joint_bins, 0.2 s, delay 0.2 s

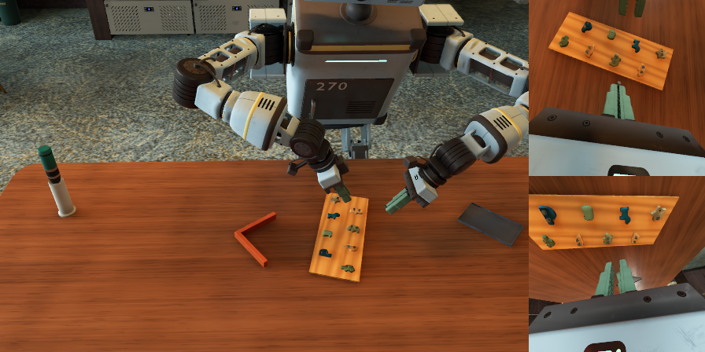R joints 125 38 -108 109 -76 46 -25, 473 -54 119, 0 52 -86, -100 1 1, 12. L joints 115 42 -106 107 -76 39 -44, 481 70 79, 1 -62 -78, -99 9 -9, 2. Torso joints 386. Base. Camera 1353 -278 893, -78 1 -63, 2 100 0

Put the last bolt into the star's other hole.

128 118 126 123 127 123 132 28 128 119 128 125 125 125 139 0 127 128 128 128
